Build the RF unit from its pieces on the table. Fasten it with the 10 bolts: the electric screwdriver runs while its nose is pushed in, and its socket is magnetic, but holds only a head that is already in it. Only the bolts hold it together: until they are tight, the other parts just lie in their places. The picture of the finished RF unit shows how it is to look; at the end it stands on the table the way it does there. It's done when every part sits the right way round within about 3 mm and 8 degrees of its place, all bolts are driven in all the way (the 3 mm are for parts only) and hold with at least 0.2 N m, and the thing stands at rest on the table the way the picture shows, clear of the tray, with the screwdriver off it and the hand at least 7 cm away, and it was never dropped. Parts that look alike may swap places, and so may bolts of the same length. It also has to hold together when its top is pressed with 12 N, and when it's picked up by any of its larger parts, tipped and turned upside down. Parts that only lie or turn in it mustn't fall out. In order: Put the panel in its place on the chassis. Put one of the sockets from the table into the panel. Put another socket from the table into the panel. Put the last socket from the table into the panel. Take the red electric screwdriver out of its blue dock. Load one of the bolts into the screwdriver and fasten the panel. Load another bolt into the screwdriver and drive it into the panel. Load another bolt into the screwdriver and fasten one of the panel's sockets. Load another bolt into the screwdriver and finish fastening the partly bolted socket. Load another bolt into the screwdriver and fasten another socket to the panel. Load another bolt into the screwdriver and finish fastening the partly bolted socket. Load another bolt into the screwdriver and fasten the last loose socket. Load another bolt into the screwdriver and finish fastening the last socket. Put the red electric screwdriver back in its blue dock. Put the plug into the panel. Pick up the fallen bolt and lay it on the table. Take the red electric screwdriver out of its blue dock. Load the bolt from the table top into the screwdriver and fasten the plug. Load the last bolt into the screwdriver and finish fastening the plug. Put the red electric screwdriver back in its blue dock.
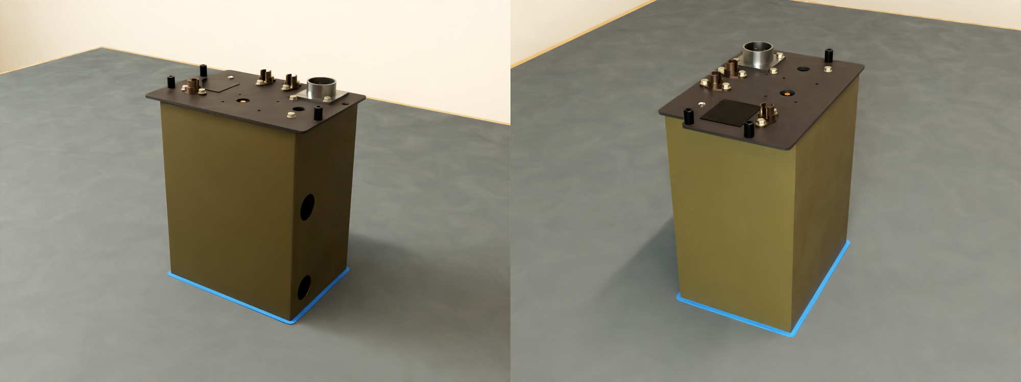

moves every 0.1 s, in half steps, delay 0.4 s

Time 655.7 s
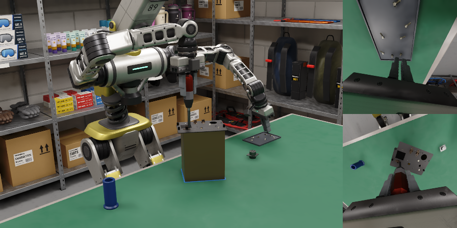C516 R510578589500600499581501558033e442534568 L603650690530595513460500592008e559570743

hold
hold
hold
hold
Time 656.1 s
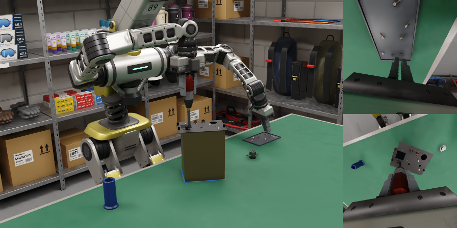C516 R510578589500600499581501558033e442534568 L603650690530595513460500592008e559570743

hold
hold
hold
hold
